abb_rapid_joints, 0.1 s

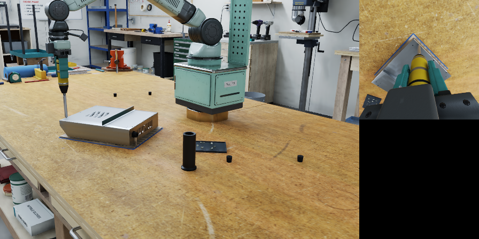R joints 12 52 2 65 -2 63 -5, 608 -141 996, 0 0 -100, -7 -100 0, 36. Camera 1094 1133 1217, -61 -74 -29, -78 63 1
MoveAbsJ [11.6,52.3,2.5,64.8,-2.2,62.9,-4.9], vmax, fine, tool0;
g_MoveTo 36.3;

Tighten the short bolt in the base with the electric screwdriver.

MoveAbsJ [11.6,52.3,2.5,65.5,-2.2,61.7,-4.9], vmax, fine, tool0;
g_MoveTo 26.3;
